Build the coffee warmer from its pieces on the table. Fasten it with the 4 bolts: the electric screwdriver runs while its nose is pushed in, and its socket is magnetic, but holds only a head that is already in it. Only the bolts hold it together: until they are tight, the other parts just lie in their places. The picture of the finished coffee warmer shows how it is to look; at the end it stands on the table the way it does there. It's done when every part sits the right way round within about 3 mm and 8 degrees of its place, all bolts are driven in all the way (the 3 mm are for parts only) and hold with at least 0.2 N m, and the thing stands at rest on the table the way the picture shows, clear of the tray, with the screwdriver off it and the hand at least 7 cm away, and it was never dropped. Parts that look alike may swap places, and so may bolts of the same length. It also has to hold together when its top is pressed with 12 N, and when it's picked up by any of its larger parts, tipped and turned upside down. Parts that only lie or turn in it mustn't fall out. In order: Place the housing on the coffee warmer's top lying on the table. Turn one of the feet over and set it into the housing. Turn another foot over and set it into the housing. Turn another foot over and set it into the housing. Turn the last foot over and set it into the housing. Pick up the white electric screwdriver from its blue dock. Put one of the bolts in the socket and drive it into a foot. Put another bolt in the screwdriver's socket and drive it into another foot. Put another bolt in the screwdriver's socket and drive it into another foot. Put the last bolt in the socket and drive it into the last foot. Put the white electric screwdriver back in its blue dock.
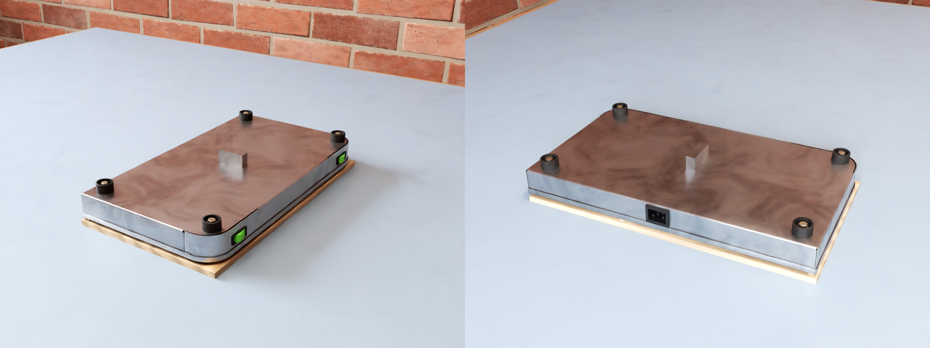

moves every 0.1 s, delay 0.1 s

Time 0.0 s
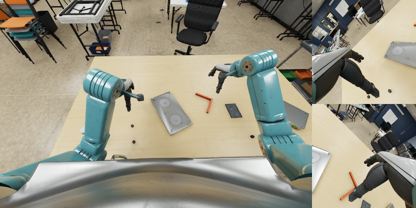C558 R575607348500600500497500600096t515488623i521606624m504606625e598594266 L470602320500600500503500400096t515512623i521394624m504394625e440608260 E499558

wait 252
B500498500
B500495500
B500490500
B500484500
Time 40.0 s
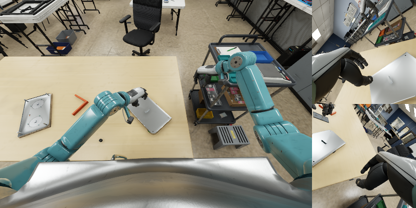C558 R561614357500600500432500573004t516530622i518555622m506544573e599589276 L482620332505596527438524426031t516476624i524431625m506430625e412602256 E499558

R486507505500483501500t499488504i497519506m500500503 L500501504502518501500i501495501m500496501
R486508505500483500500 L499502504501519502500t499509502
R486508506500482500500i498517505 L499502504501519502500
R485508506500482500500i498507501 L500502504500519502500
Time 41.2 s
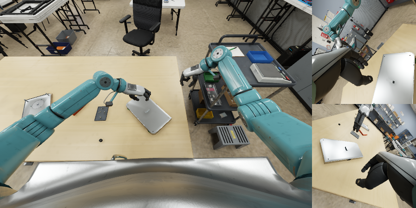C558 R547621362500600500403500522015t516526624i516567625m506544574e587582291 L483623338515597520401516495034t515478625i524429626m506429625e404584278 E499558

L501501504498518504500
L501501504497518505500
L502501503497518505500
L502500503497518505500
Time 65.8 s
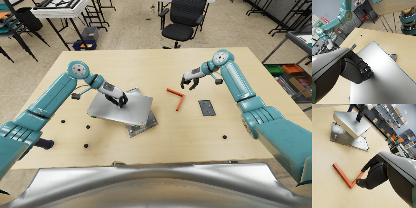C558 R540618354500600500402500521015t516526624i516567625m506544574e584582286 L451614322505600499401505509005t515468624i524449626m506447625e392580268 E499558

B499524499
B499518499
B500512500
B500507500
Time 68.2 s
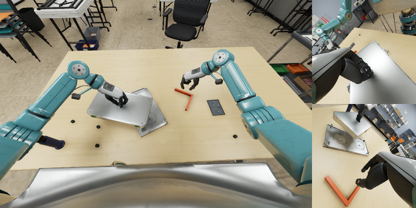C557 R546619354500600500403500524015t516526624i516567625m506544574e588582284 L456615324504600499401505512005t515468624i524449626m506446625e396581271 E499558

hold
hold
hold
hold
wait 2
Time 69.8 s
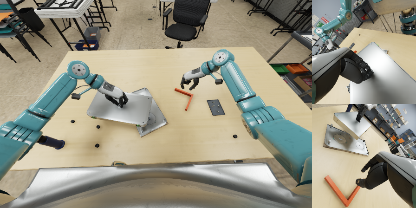C557 R546619354500600500403500524015t516526624i516567625m506544574e588582284 L456615324504600499401505512005t515467624i524448626m506446625e396581271 E499558

hold
hold
hold
hold
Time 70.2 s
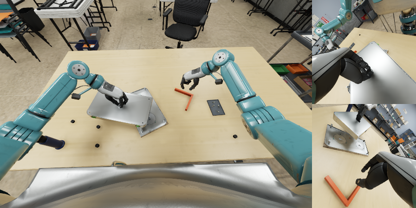C557 R546619354500600500403500524015t516526624i516567625m506544574e588582284 L456615324504600499401505512005t515467624i525448626m506446625e396581271 E499558

hold
hold
hold
hold
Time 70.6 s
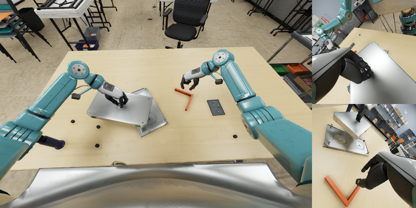C557 R546619354500600500403500524015t516526624i516567625m506544574e588582284 L456615324504600499401505512005t515467624i525448626m506446625e396581271 E499558

hold
hold
hold
hold
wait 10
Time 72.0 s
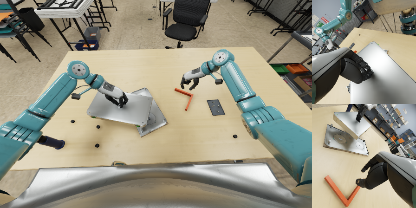C557 R546619354500600500403500524015t516526624i516567625m506544574e588582284 L456615324504600499401505512005t515467624i525448626m506446625e396581271 E499558

hold
Lt502484495
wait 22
L501498500500497500500
L502497501500494500500
L504496502500491500500
L505494503500488499500
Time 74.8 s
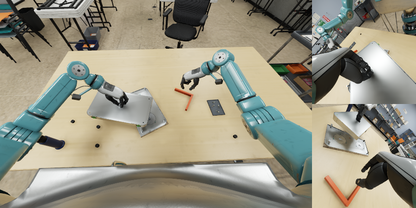C557 R546619354500600500403500524015t516526624i516567625m506544574e588582284 L456615324504600499400505508005t515467624i525448626m506446625e395581271 E499558

L507493503501484499500
L507494503501482500500
L507494503500481500500
L507495504500481499500
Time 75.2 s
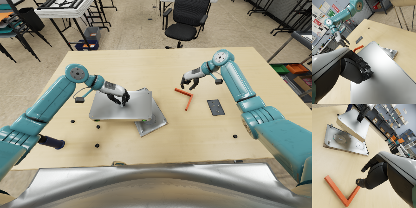C557 R546619354500600500403500524015t516526624i516567625m506544574e588582284 L459613326505600501401505487005t515467624i525448626m506446625e394582268 E499558

L508495504501481499500
L508496503501482499500
L507496504501482499500
L507498504500482499500
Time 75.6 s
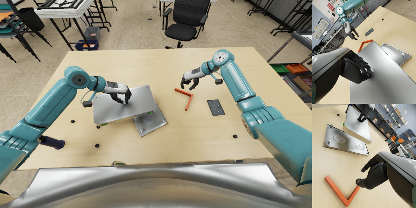C557 R546619354500600500403500524015t516526624i516567625m506544574e588582284 L462612328506600503409506460005t515467624i525448626m506446625e394584265 E499558

L507498504500481499500
L507498504501481500500
L507498503501482500500
L507499503500482500500
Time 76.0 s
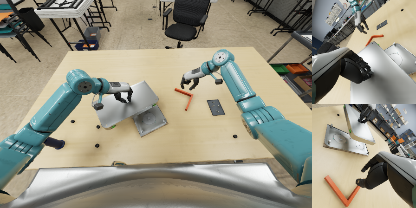C557 R546619354500600500403500524015t516526624i516567625m506544574e588582284 L465611329505600505423507437005t515467624i525448626m506446625e397588263 E499558

L506499503500481499500
L505498503501481499500
L505498503501481500500
L505499503501482500500
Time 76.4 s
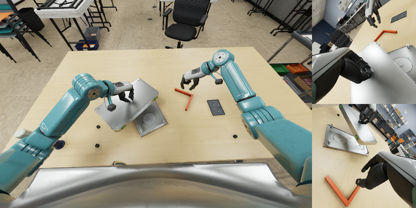C557 R546619354500600500403500524015t516526624i516567625m506544574e588582284 L467611331505600507443508418005t515467624i525448626m506446625e402592262 E499558

L504499503501482499500
L504498502500481499500
L504498501500481500500
L504499501500482500500
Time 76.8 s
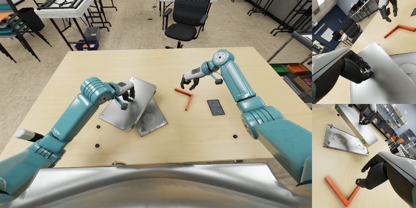C557 R546619354500600500403500524015t516526624i516567625m506544574e588582284 L469611332504600509467509406005t515467624i525448626m506446625e409596261 E499558

L505500501501482500500
L506501501501482500500
L507501502501481499500
L508503502500481499500
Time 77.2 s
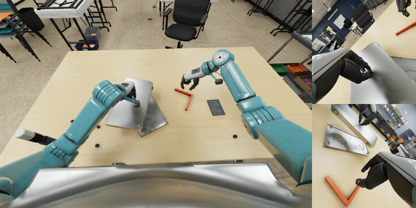C557 R546619354500600500403500524015t516526624i516567625m506544574e588582284 L471612333502599510494510401005t515467624i525448626m506446625e419600262 E499558

L509506503500482499500
L510508504500482500500
L513510504501481500500
L515512505501482500500
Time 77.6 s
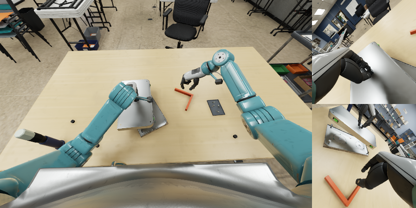C557 R546619354500600500403500524015t516526624i516567625m506544574e588582284 L475615334500599510521510403005t515467624i525448626m506446625e430602262 E499558

L515515505501484499500
L513516505501486499500
L510515504500490500500m500506497
L507512502500494500500
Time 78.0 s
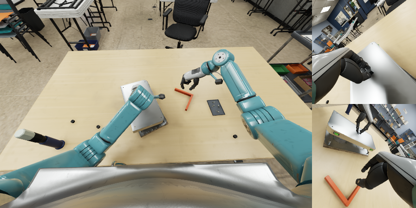C557 R546619354500600500403500524015t516526624i516567625m506544574e588582284 L480622336498599512544511411005t515467624i525448626m506446625e441603262 E499558

L504508501
L502504499
Lm499506497
L500499499
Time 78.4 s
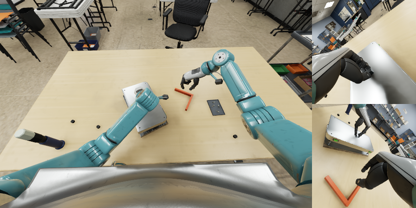C557 R546619354500600500403500524015t516526624i516567625m506544574e588582284 L482626337497599511549511413005t515467624i525448626m507446625e445603262 E499558

hold
hold
hold
hold
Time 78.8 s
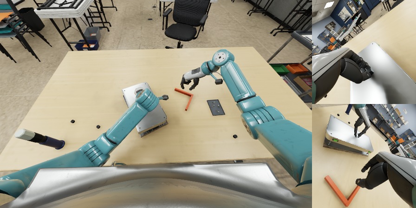C557 R546619354500600500403500524015t516526624i516567625m506544574e588582284 L482626337498599511549511413005t515467624i525448626m506446625e444603261 E499558

hold
hold
hold
hold
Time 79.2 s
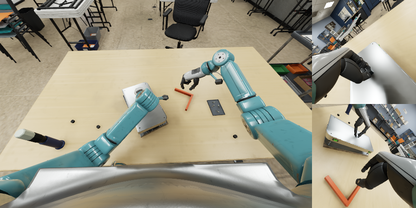C557 R546619354500600500403500524015t516526624i516567625m506544574e588582284 L482626337498599511549511413005t515467624i525448626m506446625e444603261 E499558

hold
hold
hold
hold
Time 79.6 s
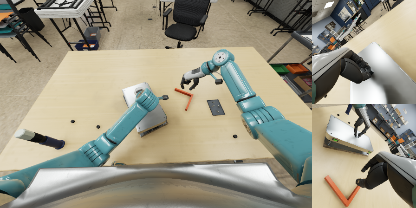C557 R546619354500600500403500524015t516526624i516567625m506544574e588582284 L482626337498599511549511413005t515467624i525448626m506446625e444603261 E499558

hold
hold
hold
hold
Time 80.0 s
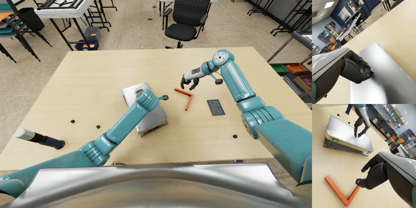C557 R546619354500600500403500524015t516526624i516567625m506544574e588582284 L482626337498599511549511413005t515467624i525448626m506446625e444603261 E499558

Lt503484494
hold
hold
hold
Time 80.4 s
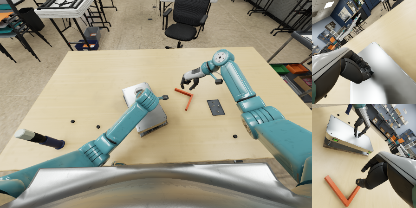C557 R546619354500600500403500524015t516526624i516567625m506544574e588582284 L482626337498599511549511413005t515467624i525448626m506446625e444603261 E499558

hold
hold
hold
hold
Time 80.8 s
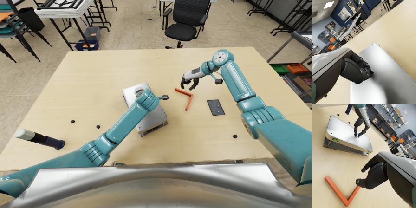C557 R546619354500600500403500524015t516526624i516567625m506544574e588582284 L482626337498599511549511413005t515467624i525448626m506446625e444603261 E499558

hold
Lt503485495
hold
hold
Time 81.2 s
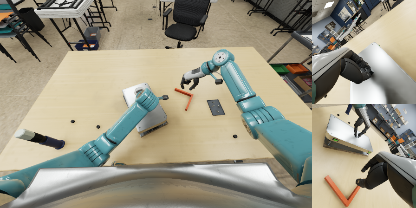C557 R546619354500600500403500524015t516526624i516567625m506544574e588582284 L482626337498599511549511413005t515467624i525448626m506446625e444603261 E499558

hold
hold
hold
hold
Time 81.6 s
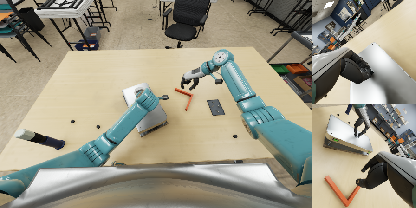C557 R546619354500600500403500524015t516526624i516567625m506544574e588582284 L482626337498599511549511413005t515467624i525448626m506446625e444603261 E499558

L500499500500499500500
L500499500501499500500
L501499500502499500500
L501500501503498500500
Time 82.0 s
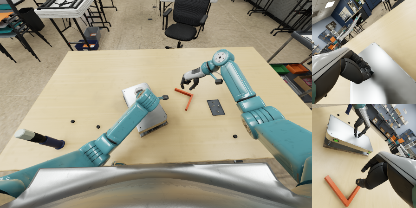C557 R546619354500600500403500524015t516526624i516567625m506544574e588582284 L482626337497599512549512414005t515467624i525448626m506446625e445603261 E499558

L502501501503497500500
L502503501502498500500
L501505500502499500500t502485495
L500508500502500500500
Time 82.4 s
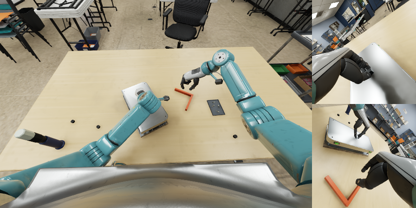C557 R546619354500600500403500524015t516526624i516567625m506544574e588582284 L483628338497599516552515416005t515467624i525447626m506446625e445604261 E499558

L500509499502500499500
L500508499
L500505499501500499500
L500503500501500500500
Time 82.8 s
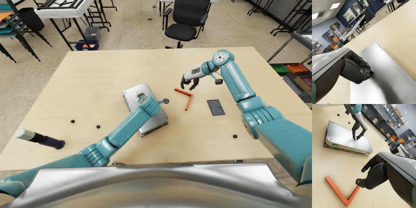C557 R546619354500600500403500524015t516526624i516567625m506544574e588582284 L483632337498598518552516416005t515467624i525448626m506446625e445604259 E499558

L500503500
L500503500
L500502499
hold
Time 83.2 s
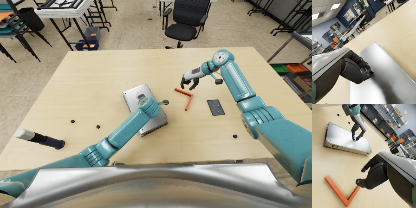C557 R546619354500600500403500524015t516526624i516567625m506544574e588582284 L483634337498598518552517416005t515467624i525448626m506446625e444605258 E499558

L500499498
L499499497
L499499496
L499499496
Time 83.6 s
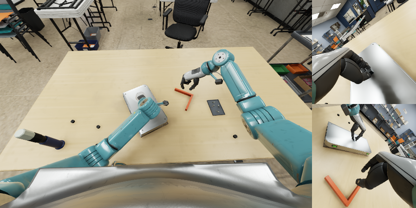C557 R546619354500600500403500524015t516526624i516567625m506544574e588582284 L483634337498598518552517416005t515467624i525447626m506446625e444605257 E499558

hold
L500500497499500500500m499507497
L500501498498500501500
L500502498497500501500
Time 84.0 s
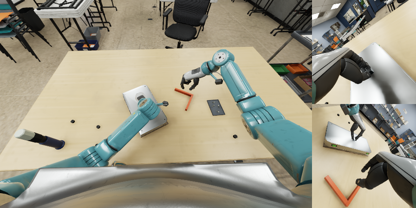C557 R546619354500600500403500524015t516526624i516567625m506544574e588582284 L482634336498598518552517416005t515466623i525447627m506445626e444605257 E499558

L500502499497500501500
L501502499
L501501499498500501500
L501501500
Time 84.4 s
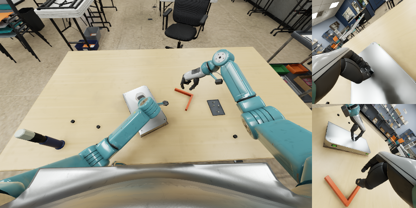C557 R546619354500600500403500524015t516526624i516567625m506544574e588582284 L482635336496599515552515416005t515466623i525447627m506445626e444605257 E499558

L502501501
L502501502m500508496e499498505
hold
hold
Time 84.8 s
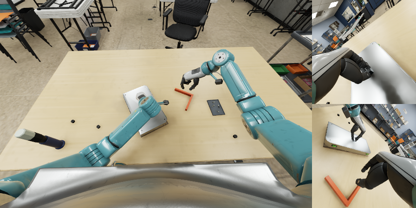C557 R546619354500600500403500524015t516526624i516567625m506544574e588583284 L483635337495599514552515416005t515466623i525447626m506446626e445604259 E499558

L501500501
hold
L501500500
hold
hold
hold
hold
hold
hold
Lt503485495
hold
Lm499508496
hold
hold
hold
hold
hold
hold
Lt504485496
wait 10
Lt504485495
hold
hold
hold
hold
hold
hold
hold
L501500500
L501499500499500499500i498508498
L501498500
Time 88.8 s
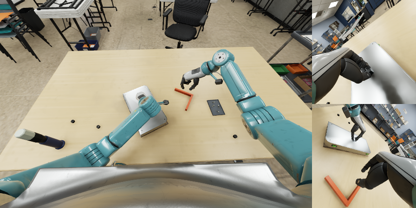C557 R546619354500600500403500524015t516526624i516567625m506544574e588582284 L483635337496599514552514416005t515467624i525447626m507446626e445604259 E499558

L501497500
L501496500
L501495500499501499500
L500495500
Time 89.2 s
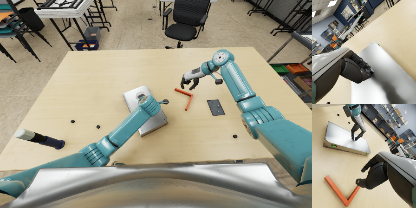C557 R546619354500600500403500524015t516526624i516567625m506544574e588582284 L483635337496599513552513416005t516467624i526448626m507446626e445604259 E499558

L499497500
L498499500i497507498
L498500501
L498500501
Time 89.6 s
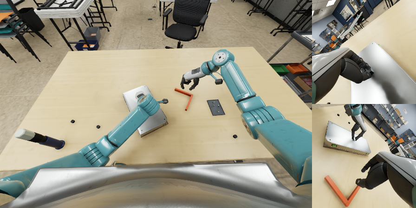C557 R546619354500600500403500524015t516526624i516567625m506544574e588582284 L482634337497599512552512415005t516467624i525448626m507446625e444604260 E499558

L498500501
L498500501
L498501501500499501500
L498501501501499502500
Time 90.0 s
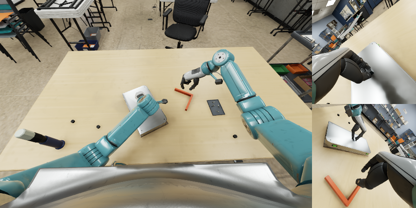C557 R546619354500600500403500524015t516526624i516567625m506544574e588583284 L482635337497599512551512415005t516468624i525448626m507447625e444604260 E499558

L499501501501500503500
L499502501501500503500
L499503500i498506498
L500503500500499502500t503484494
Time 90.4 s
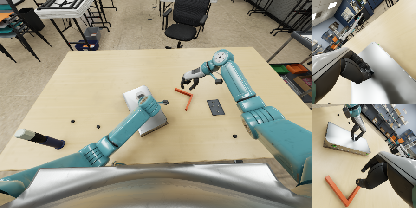C557 R546619354500600501403500524015t516526624i516567625m506544574e588583284 L482635337494599514551515415005t516468624i525448626m507447625e444604260 E499558

L500504500
L501503500500500501500
hold
L501501500t500488497i497509496
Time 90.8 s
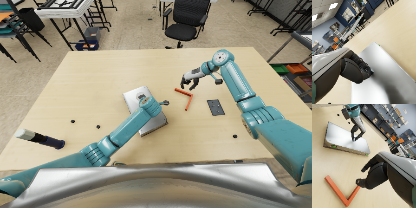C557 R546619354500600500403500524015t516526624i515567625m506544574e588583284 L482636337493599514551515415000t516464623i524450626m506449624e445604260 E499558

hold
hold
L500500500
hold
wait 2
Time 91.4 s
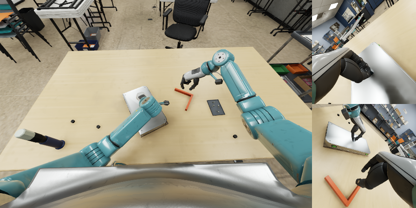C557 R546619354500600500403500524015t516526624i515567625m506544574e588583284 L482636337493599514551515415000t515464623i524450625m506449624e445604260 E499558

hold
hold
hold
hold
hold
hold
Li498508497
hold
Lt502488496
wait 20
Lt502487496
hold
hold
hold
hold
hold
hold
hold
hold
Lm499505498
hold
hold
hold
hold
hold
hold
hold
hold
hold
hold
hold
hold
hold
hold
hold
Li498508497
hold
hold
Lt501487495
hold
hold
hold
hold
hold
hold
hold
hold
hold
hold
hold
hold
Lt502487495
hold
hold
hold
hold
hold
hold
hold
hold
Li497508497
hold
hold
hold
hold
hold
hold
hold
Lm500505497
hold
hold
hold
hold
hold
hold
hold
hold
hold
hold
hold
R501500499
R505502495 L500499500
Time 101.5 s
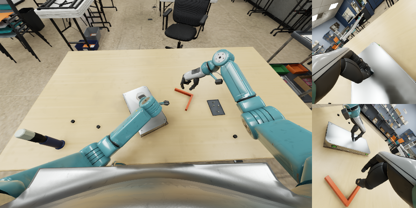C557 R546619354500600500403500524015t516526624i515567625m506544574e588582284 L482636337493599514551515416000t516464623i524451625m506449624e445604260 E499558

R511503490 Lt501491497i498505498m500503498
R519505484500501500500 Lt500498500i500501500m500501500
R526506478 Lt500501500i500499500m500499500
R532508473500501501500 L501497500t500501500i500498501m500498500
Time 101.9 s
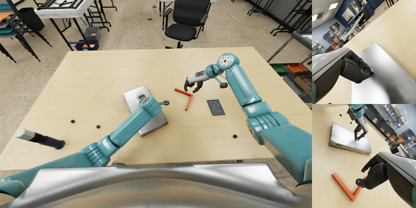C557 R552621349500600501403500525015t516526624i515567625m506544574e592584280 L482636337493599514551515415001t516465623i524451625m506448625e445604260 E499558

R536509469500501501500 L501495500t500501500i500496501m500498500
R538510467500502500500 L501492500t500502500m500497500
R538510466 L500489500t500507500i501490500m500491501
R537510466499501500500 L499484499t500513500i501481500m500485500
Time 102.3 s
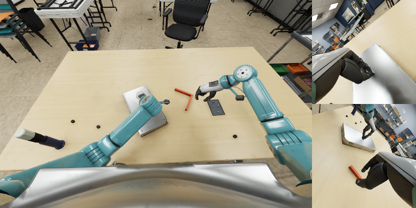C557 R567624335499600501404499527015t516526624i515567625m506544574e604587265 L483633337493599514551515415005t516467624i524449626m506445624e445604260 E499558

R537510466499501501500 L500481499t500510501i500483500m500487501
R537511465 L501481500t500505500i500488499
R537511464499501500500 L501482500t500500501
R537511465500502500500 L500486500t500498500m500499500
